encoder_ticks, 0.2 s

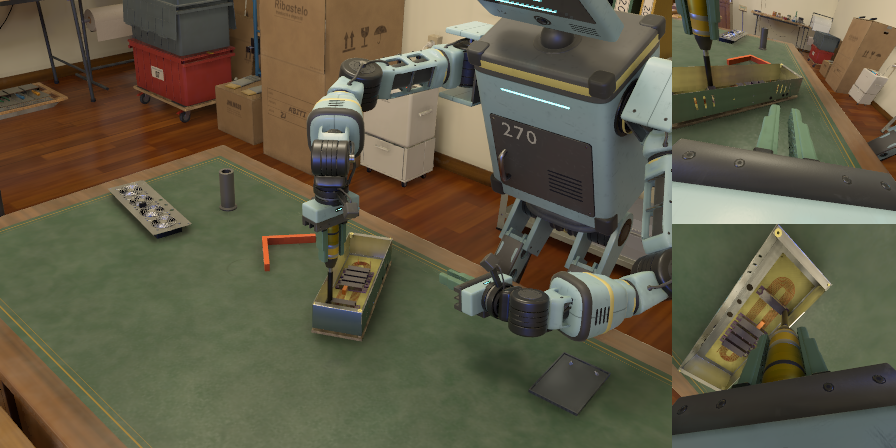R joints 116 15 -103 56 -80 79 -46, 639 -136 145, 0 3 -100, 100 -8 0, 32. L joints 60 27 -40 77 120 -73 95, 500 62 115, -17 -97 -18, -99 17 0, 12. Torso joints 426. Base. Camera 1550 775 918, -62 -62 -48, -71 70 2
3367,2224,872,2684,1138,2946,1522,32,2728,2359,1588,2928,3415,1216,3127,12,426,0,0,2048

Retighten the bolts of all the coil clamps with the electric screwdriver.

3370,2224,872,2684,1138,2948,1531,0,2727,2359,1588,2928,3415,1216,3127,12,426,0,0,2048
